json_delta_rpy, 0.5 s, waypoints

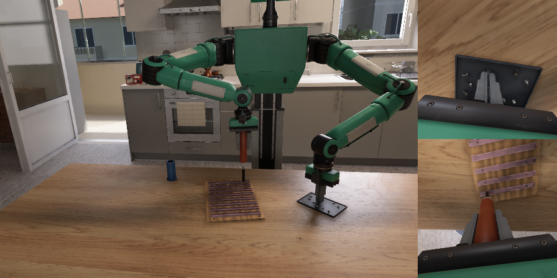R 432 -105 171, -2 0 -100, 20 -98 0, 29. L 552 186 15, 0 -1 -100, 66 75 -1, 2. Base. Camera 1617 -32 606, -93 -17 -32, -17 99 -4

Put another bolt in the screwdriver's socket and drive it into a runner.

{"right": {"position": {"x": -1.1, "y": 1.4, "z": -7.5}, "rotation": {"roll": 0.1, "pitch": 0.0, "yaw": 0.0}, "grip": 0.00}, "left": {"position": {"x": 1.3, "y": -0.9, "z": 19.2}, "rotation": {"roll": 0.0, "pitch": 0.1, "yaw": 5.7}, "grip": 0.00}, "base": {"forward": -0.1, "left": 0.0, "turn_left": 0.0}}
